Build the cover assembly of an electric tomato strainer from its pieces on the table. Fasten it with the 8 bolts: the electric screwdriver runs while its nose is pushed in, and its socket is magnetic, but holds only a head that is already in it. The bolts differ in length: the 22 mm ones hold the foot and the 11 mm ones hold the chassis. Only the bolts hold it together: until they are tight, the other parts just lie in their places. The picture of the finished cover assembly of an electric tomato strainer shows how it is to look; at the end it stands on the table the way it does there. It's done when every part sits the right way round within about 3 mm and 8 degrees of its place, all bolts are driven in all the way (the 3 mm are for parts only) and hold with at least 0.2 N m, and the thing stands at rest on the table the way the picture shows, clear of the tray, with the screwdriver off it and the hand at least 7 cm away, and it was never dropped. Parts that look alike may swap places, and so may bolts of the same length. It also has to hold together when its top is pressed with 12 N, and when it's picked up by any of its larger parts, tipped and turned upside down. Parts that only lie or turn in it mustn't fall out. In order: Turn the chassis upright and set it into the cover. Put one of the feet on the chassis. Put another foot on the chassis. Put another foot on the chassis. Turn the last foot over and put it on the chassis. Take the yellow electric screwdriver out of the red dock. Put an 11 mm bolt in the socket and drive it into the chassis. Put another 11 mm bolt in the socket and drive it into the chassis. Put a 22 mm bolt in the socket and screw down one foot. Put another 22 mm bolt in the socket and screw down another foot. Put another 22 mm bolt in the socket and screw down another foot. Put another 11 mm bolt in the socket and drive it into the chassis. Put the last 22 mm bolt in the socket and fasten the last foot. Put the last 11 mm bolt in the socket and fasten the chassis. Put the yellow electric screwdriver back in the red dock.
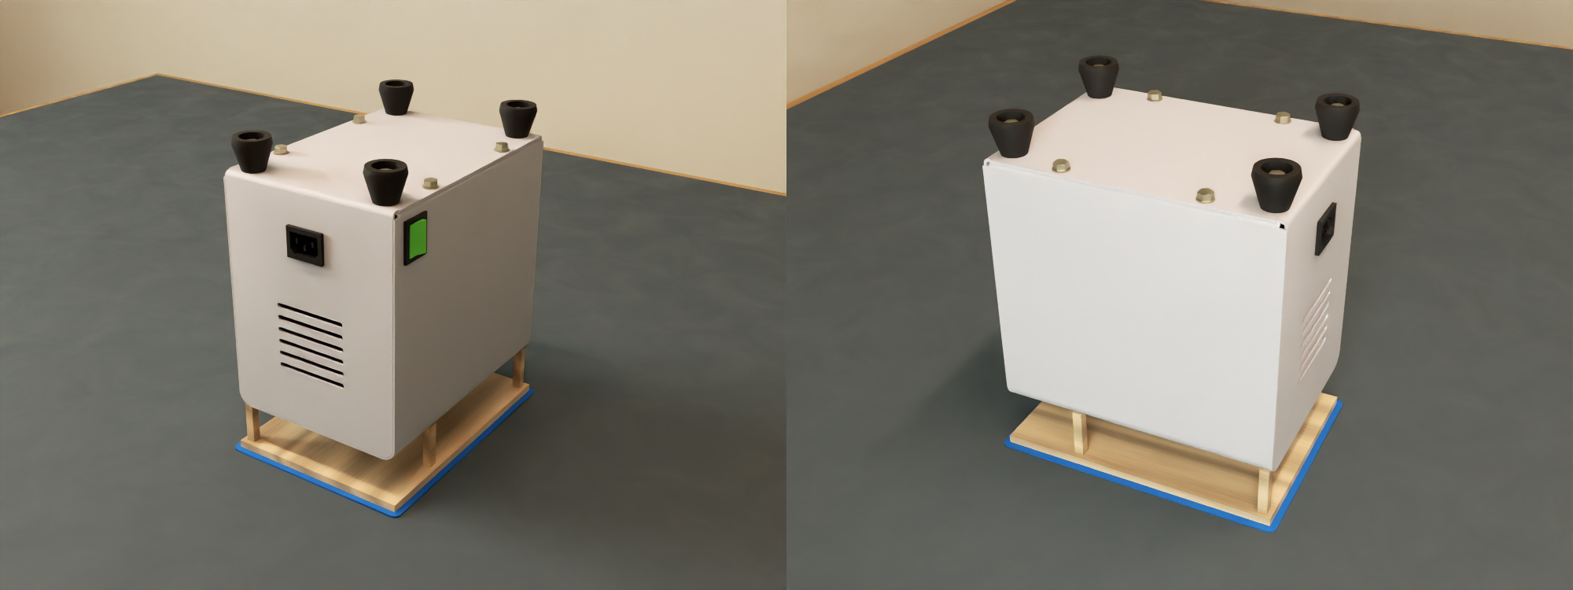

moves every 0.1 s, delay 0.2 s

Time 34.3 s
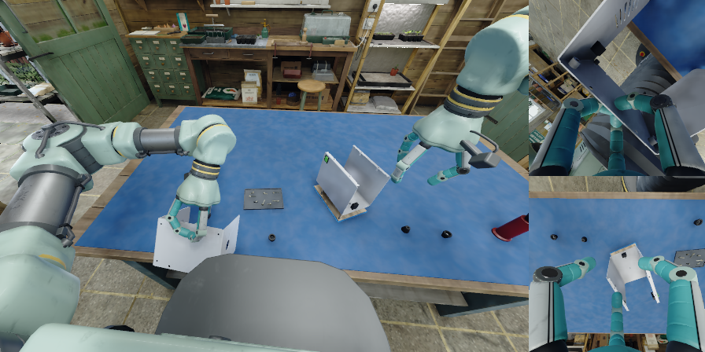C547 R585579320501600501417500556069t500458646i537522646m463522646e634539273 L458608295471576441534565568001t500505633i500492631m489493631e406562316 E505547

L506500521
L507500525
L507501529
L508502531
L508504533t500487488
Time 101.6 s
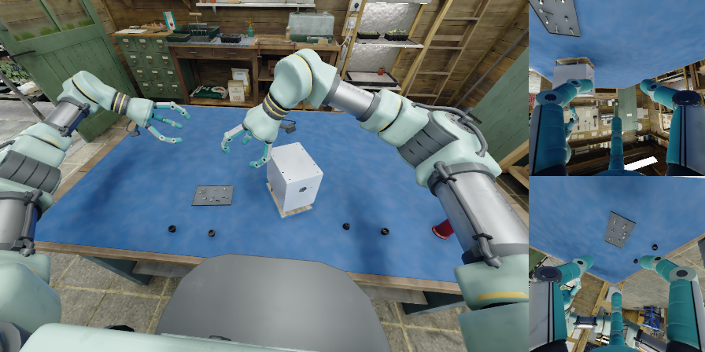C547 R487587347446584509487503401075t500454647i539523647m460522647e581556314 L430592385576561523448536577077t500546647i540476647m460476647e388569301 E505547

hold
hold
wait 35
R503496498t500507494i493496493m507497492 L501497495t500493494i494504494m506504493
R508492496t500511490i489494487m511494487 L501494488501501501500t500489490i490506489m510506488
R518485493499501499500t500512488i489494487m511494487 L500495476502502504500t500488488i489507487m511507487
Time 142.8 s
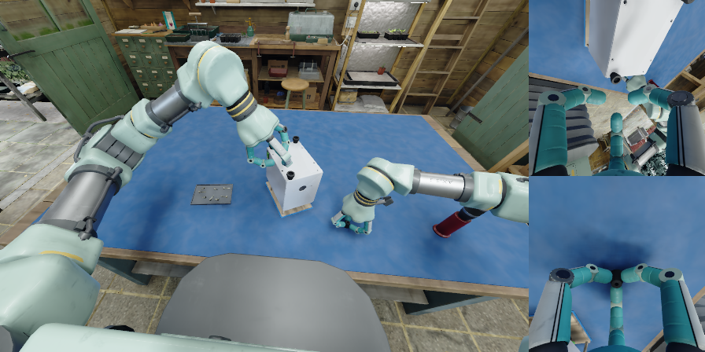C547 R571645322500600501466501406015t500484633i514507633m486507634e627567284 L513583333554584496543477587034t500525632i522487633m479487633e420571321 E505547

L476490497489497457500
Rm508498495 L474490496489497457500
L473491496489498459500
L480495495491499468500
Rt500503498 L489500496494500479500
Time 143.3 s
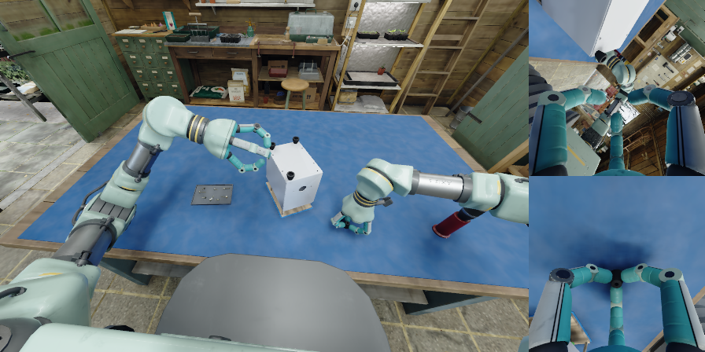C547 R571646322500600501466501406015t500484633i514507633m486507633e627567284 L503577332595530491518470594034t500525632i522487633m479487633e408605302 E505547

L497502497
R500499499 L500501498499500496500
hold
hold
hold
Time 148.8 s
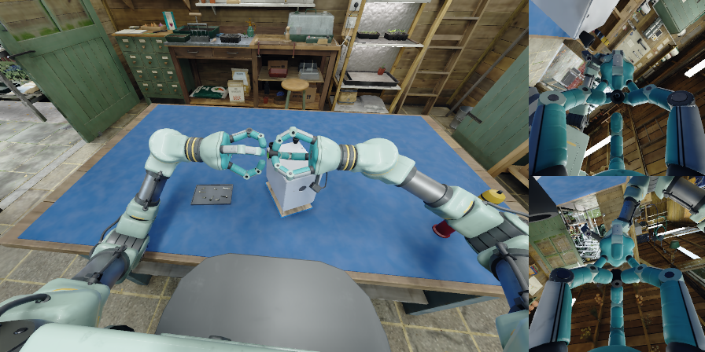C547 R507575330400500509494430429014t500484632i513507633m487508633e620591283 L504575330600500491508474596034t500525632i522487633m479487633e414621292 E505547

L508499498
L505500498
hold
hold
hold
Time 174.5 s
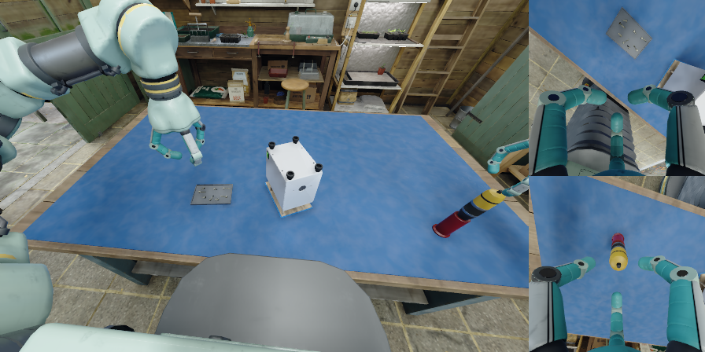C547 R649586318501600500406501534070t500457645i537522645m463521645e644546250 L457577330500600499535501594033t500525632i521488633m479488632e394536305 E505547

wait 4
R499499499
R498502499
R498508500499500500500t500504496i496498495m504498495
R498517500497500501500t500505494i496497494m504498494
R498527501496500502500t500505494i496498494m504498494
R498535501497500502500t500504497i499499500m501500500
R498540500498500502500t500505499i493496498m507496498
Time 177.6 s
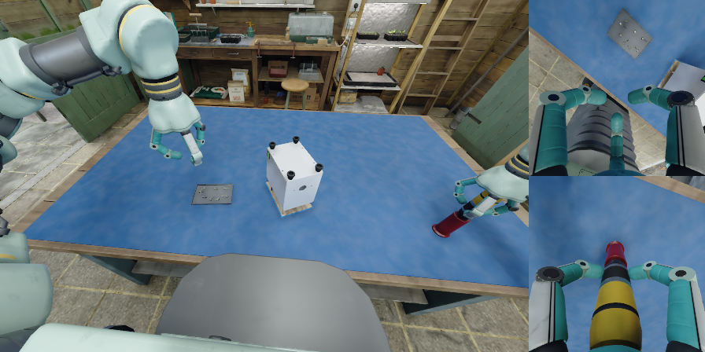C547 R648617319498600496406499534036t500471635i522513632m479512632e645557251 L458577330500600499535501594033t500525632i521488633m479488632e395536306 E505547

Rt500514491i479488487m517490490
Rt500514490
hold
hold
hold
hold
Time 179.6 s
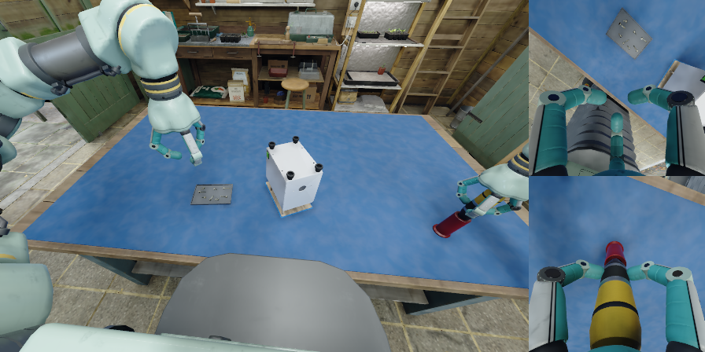C547 R647615318497600495406499534031t500472634i520511633m483509631e645556250 L457577330500600499535501594033t500525632i521488633m479488632e394536305 E505547

R497446498
R497448498
R498455499
R498466500
hold
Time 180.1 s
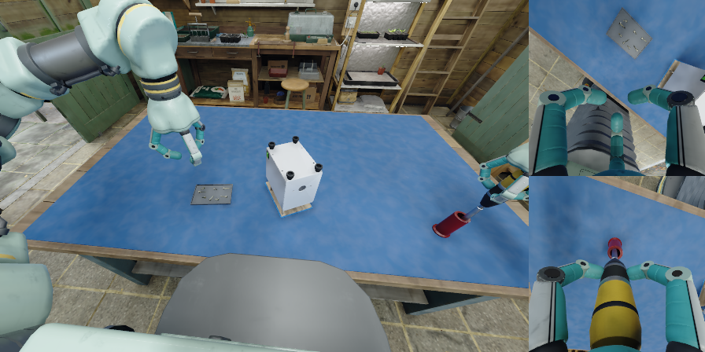C547 R647596318498600496406499534031t500472634i521511633m483509631e644550251 L457577330500600499535501594033t500525632i521488633m479488632e394536305 E505547

R498490500i478489484
hold
hold
hold
hold
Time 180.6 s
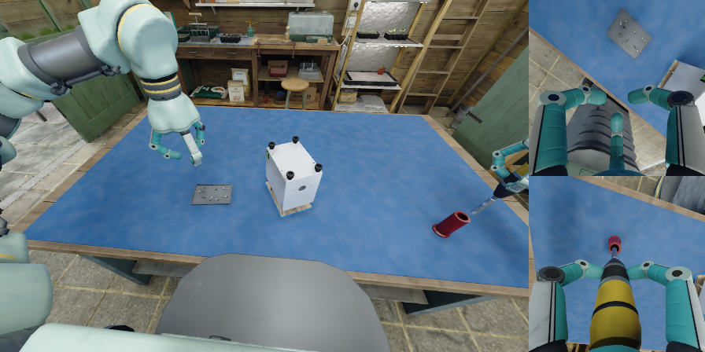C547 R647588318498600495406500534031t500472634i521511633m483509631e643546252 L457577330500600499535501594033t500525632i521488633m479488632e394536305 E505547

Rt500515491
B500508499
B500523499
B500539498
B500549497
B499552497
Rt500514491 B499546497
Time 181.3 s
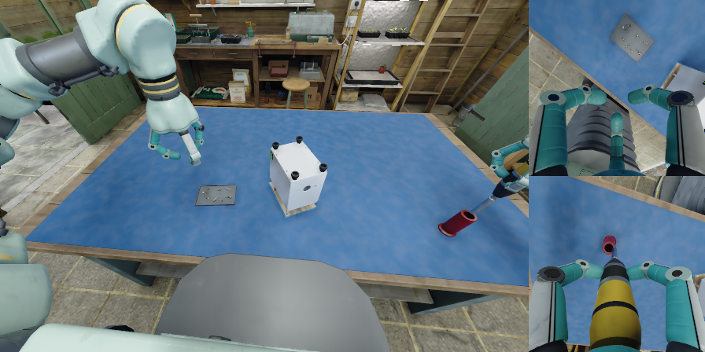C547 R646589318497600495406499534031t500472634i521511633m483509631e640546253 L456577330499600499535501594033t500525632i521488633m479488632e390536305 E505547

B500533498
Rm518490487 B500516499
hold
hold
hold
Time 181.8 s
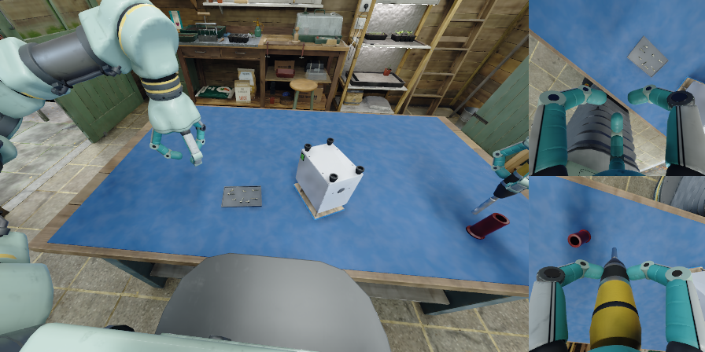C547 R649587318499600495406501534031t500472634i521511633m483509631e646546252 L459578330501600499535500594033t500525632i521488633m479488632e398536305 E505547

R495494499
hold
hold
hold
Rt500514492
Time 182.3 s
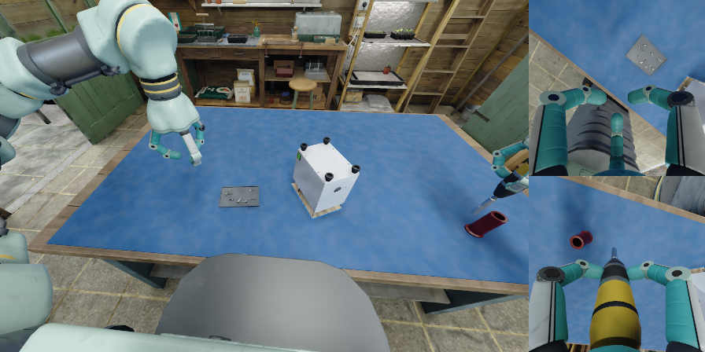C547 R647587318498600495406500534031t500472634i520511633m483509631e643546252 L457577330500600499535501594033t500525632i521488633m479488632e394536305 E505547

hold
hold
hold
hold
hold
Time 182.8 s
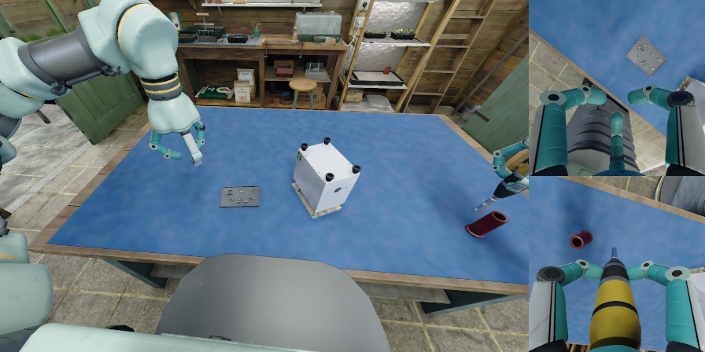C547 R647588318498600495406500534031t500472634i520511633m483509631e643546252 L457577330500600499535501594033t500525632i521488633m479488632e394536305 E505547

E499500
E484500
E457500
E428500
Rm518490486 E414500
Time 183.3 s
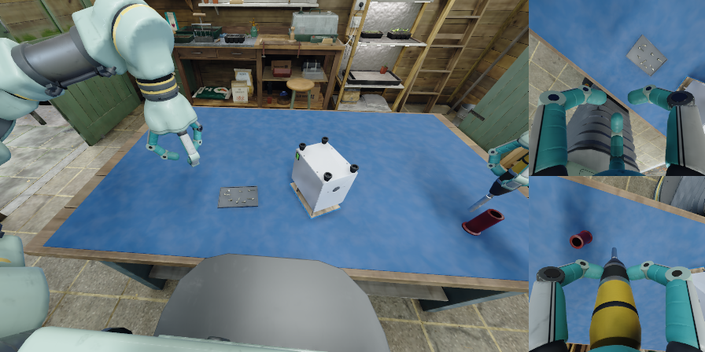C547 R645588323498600495405500531031t500472634i520511633m483509631e642546257 L454577329500600499532501595033t500525632i521488633m479488632e392536302 E503547

E422500
E449500
hold
Ri478488483
hold
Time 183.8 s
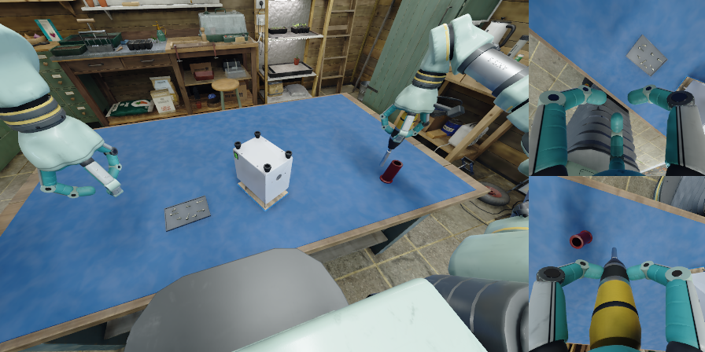C547 R601588367500600495400500495031t500472634i520511633m483509631e622546305 L421577304500600499496501600033t500525632i521488633m479488632e372536257 E482547

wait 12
Rt500514493
hold
hold
hold
hold
hold
hold
hold
hold
hold
hold
Rm518490485
hold
hold
Ri479488483 Lt500499500i499500500
L501503503500505500500t500494500i496502500m504502500
L502510510500513500500
L503520516500524501500i496503500
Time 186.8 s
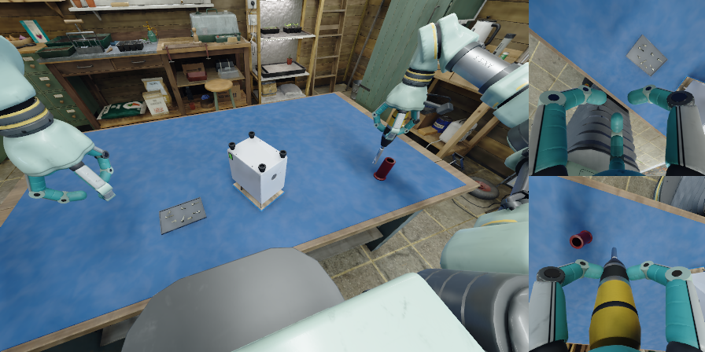C547 R598588369500600495400500494031t500472634i520511633m483508631e621546307 L419577303500600499495501600033t500525632i521488632m479488632e372536255 E481547

L503529517500533501500t500497500i496503500m504502500
L502533515500540501500t500497500i496502500m504502500
L501533512500543501500t500497500i496502500m504502500
L501531511500544501500t500501500i499500500m500501500
L501529510499544501500t500499499i497502498m503502498
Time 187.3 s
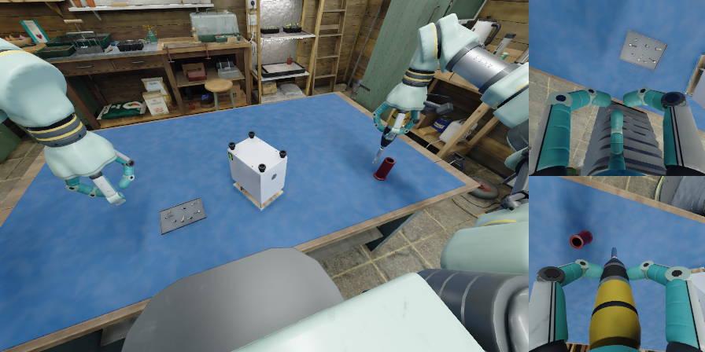C547 R598588369500600495400500494031t500472634i520511633m483508631e621546307 L421587310499600499535502594019t500518633i515491633m485491632e373539259 E481547

L501528509499544501500t500497498i495503497m504503497
L501528509499544500500
L501528508499544500500
Rt500514493 L501527508499544500500t500498500m502501500
L501526508499544501500i499501500
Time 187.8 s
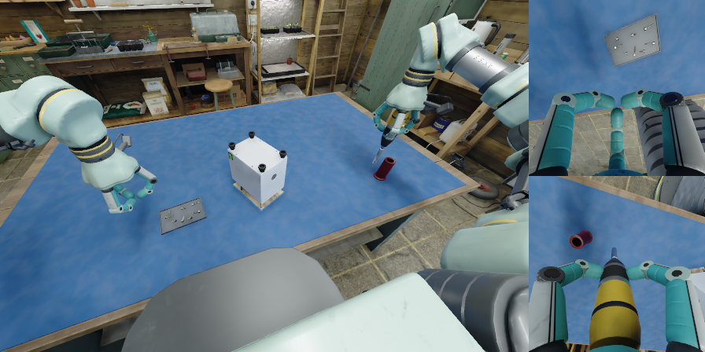C547 R598588369500600495400500494031t500472634i520511633m483508631e621546307 L421600315497600499584503554010t500515631i510494630m489494630e375542263 E481547

L502527508499544501500t500501502i504498503m497498503
L502528508498544501500m497498503
L501529508498544501500
L501530509498543501500
L501532509498543500500
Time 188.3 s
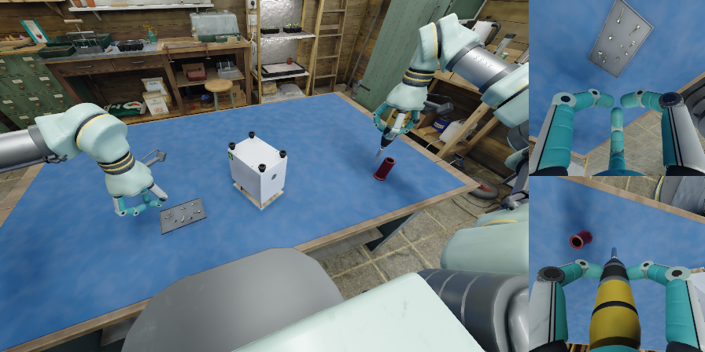C547 R598588369500600495400500494031t500472634i520510633m483508631e621546307 L423612319495600499600505492012t500515632i512493632m488493632e377545267 E481547

L502536509498543500500
L503540509498542500500
L502540508498534500500
L501537506499523501500
L501529504499512500500
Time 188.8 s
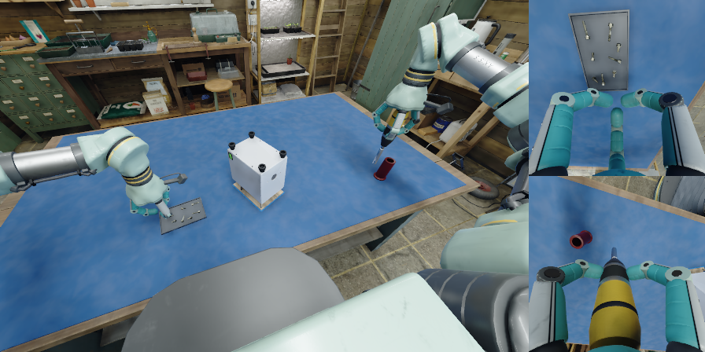C547 R598588369500600495400500494031t500472634i520510633m483508631e621546307 L424628323494600499576504435014t500515633i513493633m487493633e381550272 E481547

L500519502500505500500
L500510500
hold
hold
hold
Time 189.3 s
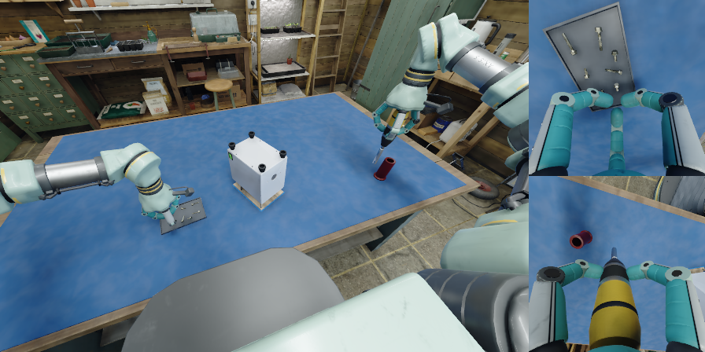C547 R598588369500600495400500494031t500472634i520510633m483508631e621546307 L424638325493600498565503424014t500515633i513493633m487493633e383556275 E481547

L500499499
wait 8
L499499499
L499502498
L498505498500499500500
Ri479487482 L498511497500497500500
L497515497500496500500
L498517497
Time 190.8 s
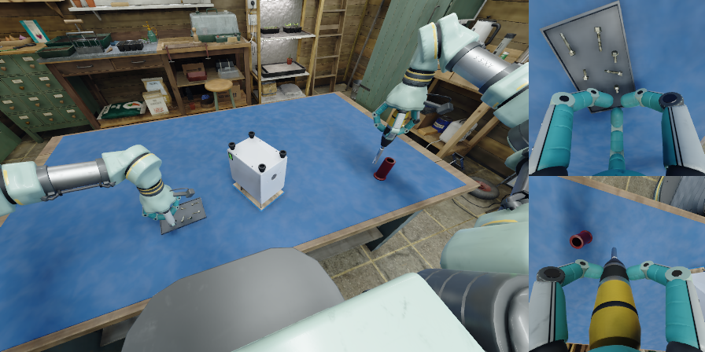C547 R598588369500600495400500494031t500472634i520510633m483508631e621546307 L424639325493600499565503424014t500515633i513493633m487493633e383557275 E481547

L498514498501498500500
L499510499
L499505499501499500500
hold
hold
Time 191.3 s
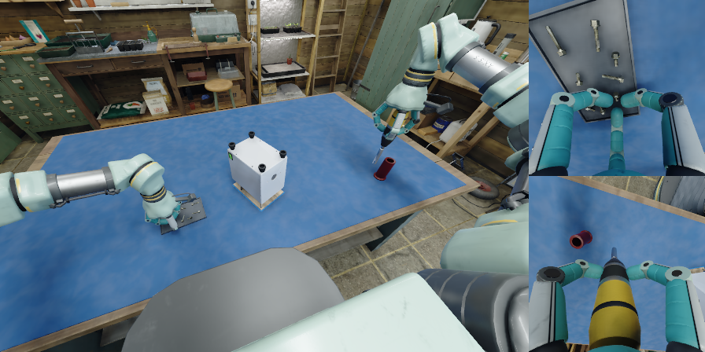C547 R598588369500600495400500494031t500471634i521510633m483508631e621546307 L423646325493600499569504427014t500515633i513493633m487493633e383561275 E481547

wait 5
Rm518489484 L499499499
L499500499
hold
Lt500499500i499500500m501500500
L500500499t500495500i495502500m505502500
hold
Lt500495500i495503500m504503500
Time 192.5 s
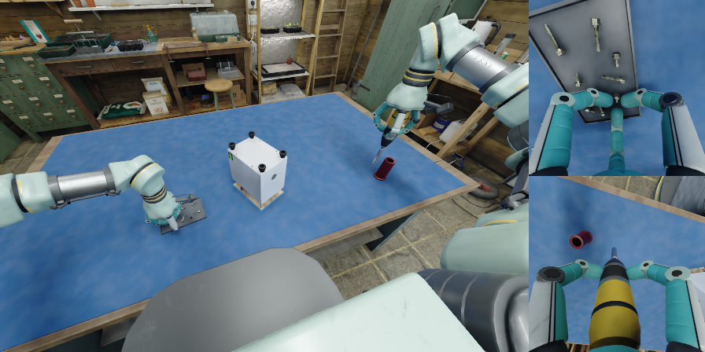C547 R598588369500600495400500494031t500471634i521510633m483508631e621546307 L423646325493600499569504428013t500515633i513493633m487493633e383562275 E481547

Lt500495500i496503500m505503500
L499500498t500495500i496503500m504503500
Lt500500499i499501500m501501500
L499500498t500498497i495503496m504503496
hold
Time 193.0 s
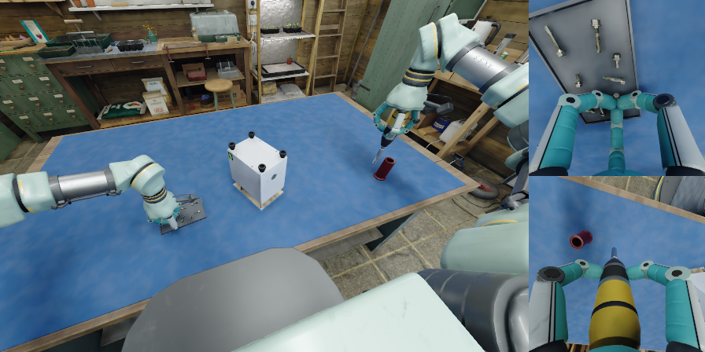C547 R598588369500600495400500494031t500471634i521510633m483508631e621546307 L423646325493600499569504428001t500508633i507495633m493496634e383562276 E481547

Lt500495498i495504496m505503496
hold
hold
Rt500513494
hold
hold
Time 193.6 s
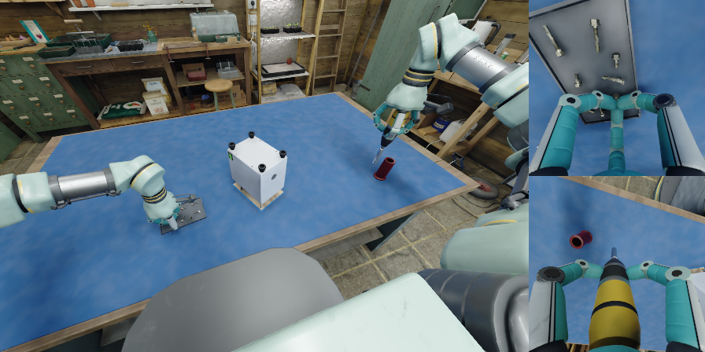C547 R598588369500600495400500494031t500471634i521510633m483508631e621546307 L423646325493600499569504428000t500508633i507495633m493496633e383562275 E481547

Le503496504
Re498500503
hold
hold
hold
hold
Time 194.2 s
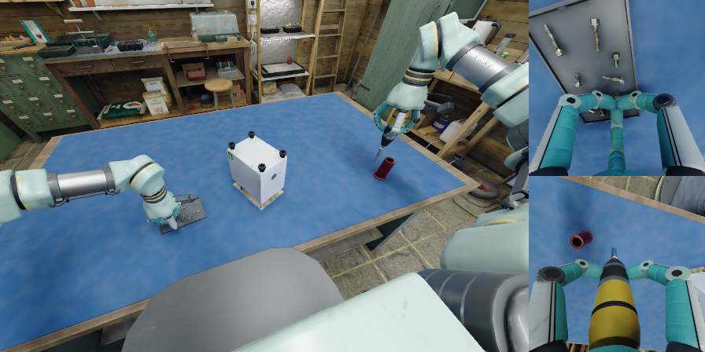C547 R598588369500600495400500494031t500471635i521510633m483508631e621546307 L423647325493600499569504428000t500508633i507495633m494496633e384560276 E481547

hold
R499496498
R495492497 L499498499e501504501
R490487495500498500500 L499495499
R476478491500492500500 L500486498
R463470486501485500500 L501475498500500499500
